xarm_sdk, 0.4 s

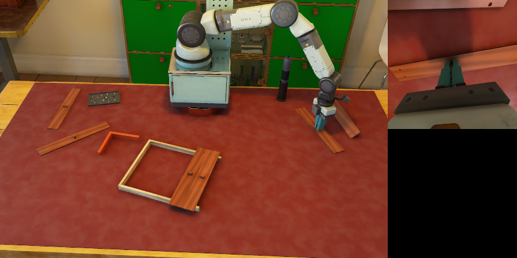R 156 518 18, 0 0 -100, 93 38 0, 7. Camera 1525 58 1129, -77 -4 -64, -5 100 -1
arm.set_servo_cartesian([156.3, 517.7, 18.5, 179.9, 0.2, 112.3])
arm.set_gripper_position(62)

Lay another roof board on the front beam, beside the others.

arm.set_servo_cartesian([176.3, 493.1, 48.5, 179.8, 0.1, 111.8])
arm.set_gripper_position(0)
